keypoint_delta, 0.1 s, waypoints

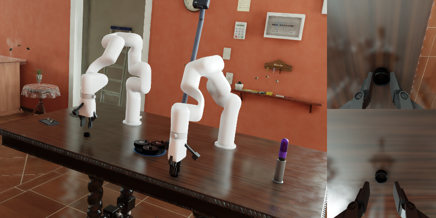R -392 571 1886, 0 100 0, -88 0 48, 48. L 106 612 1442, 0 100 1, -47 0 -88, 34. Camera 649, 2 23 97, 100 -9 0

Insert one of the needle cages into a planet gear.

R499500500502499500502500500 L496463507517499529485499469
